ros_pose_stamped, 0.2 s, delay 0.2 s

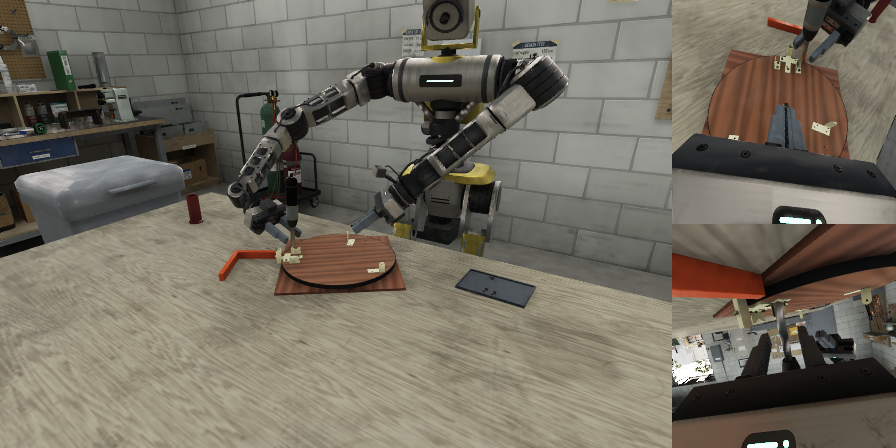R 511 -259 70, 16 91 -37, -99 17 0, 38. L 460 -88 103, 35 -70 -62, -90 -44 -1, 2. Base. Camera 1280 328 481, -80 -47 -37, -49 87 -4
right_pose: {position: {x: 0.5114, y: -0.2595, z: 0.0705}, orientation: {x: -0.533, y: 0.634, z: 0.361, w: 0.428}}
right_gripper: {position: 0.0380}
left_pose: {position: {x: 0.4600, y: -0.0882, z: 0.1029}, orientation: {x: 0.765, y: -0.477, z: 0.370, w: 0.226}}
left_gripper: {position: 0.0016}
base: {forward: 0.0000, left: 0.0000, turn_left: 0.000}

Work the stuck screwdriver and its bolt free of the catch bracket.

right_pose: {position: {x: 0.5070, y: -0.2637, z: 0.0717}, orientation: {x: -0.400, y: 0.717, z: 0.277, w: 0.500}}
left_pose: {position: {x: 0.4599, y: -0.0882, z: 0.1028}, orientation: {x: 0.765, y: -0.477, z: 0.370, w: 0.226}}
left_gripper: {position: 0.0000}
base: {forward: 0.0000, left: -0.0001, turn_left: 0.000}
